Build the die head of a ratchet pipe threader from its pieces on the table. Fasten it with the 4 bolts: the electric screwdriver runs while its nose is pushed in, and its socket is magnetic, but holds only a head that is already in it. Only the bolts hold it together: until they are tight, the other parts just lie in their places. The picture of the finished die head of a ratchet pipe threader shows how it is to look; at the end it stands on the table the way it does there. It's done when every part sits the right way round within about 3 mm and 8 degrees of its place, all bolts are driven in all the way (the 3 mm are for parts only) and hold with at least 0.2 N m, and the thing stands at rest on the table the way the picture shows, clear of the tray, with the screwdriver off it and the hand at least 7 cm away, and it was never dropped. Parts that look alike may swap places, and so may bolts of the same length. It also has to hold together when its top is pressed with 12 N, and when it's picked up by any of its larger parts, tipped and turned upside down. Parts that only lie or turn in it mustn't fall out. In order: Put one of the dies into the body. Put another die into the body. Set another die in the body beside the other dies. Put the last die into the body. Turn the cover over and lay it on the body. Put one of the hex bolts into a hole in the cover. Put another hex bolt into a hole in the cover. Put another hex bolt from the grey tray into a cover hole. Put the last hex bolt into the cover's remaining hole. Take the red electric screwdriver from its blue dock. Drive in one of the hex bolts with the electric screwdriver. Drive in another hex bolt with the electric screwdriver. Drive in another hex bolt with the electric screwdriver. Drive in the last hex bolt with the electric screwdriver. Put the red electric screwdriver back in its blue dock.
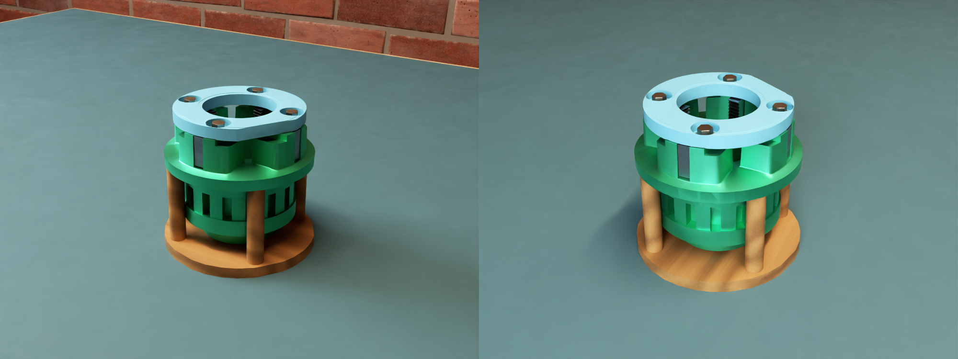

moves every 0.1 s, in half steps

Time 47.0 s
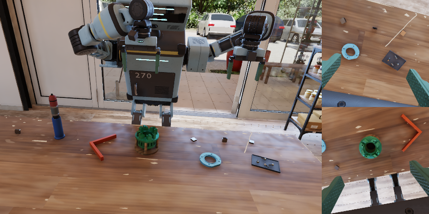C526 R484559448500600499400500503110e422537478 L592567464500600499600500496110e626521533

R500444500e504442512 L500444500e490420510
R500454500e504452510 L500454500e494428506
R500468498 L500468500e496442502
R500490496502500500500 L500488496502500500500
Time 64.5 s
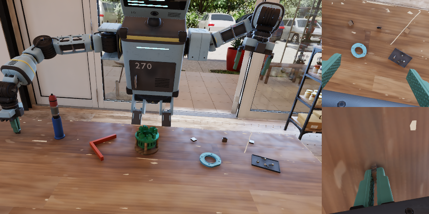C526 R333648470500600500493500600007e351558536 L598560467485599495598514486110e630513544

L512530510490518522500e528548530
L504532508488522524500e526554526
L494536504486524524500e524560522
L484538500484526526500e522566516
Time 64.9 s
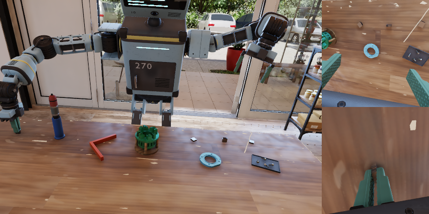C526 R333649470500600500493500600007e351559536 L599567469467594489591528469110e636525549

L474538494480528528500e520568510
L464538490478528528500
L452534483476530528500e512572492
L442532481476532526500
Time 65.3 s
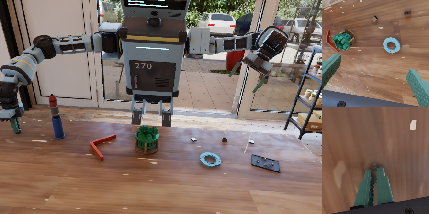C526 R333648470500600500493500600007e351559536 L593574468449584485577538449110e639540550

L430526479474534524500
L422518477472534522500e500566464
L416514477472536522500e494562458
Re500498500 L414508479472536520500e491546454
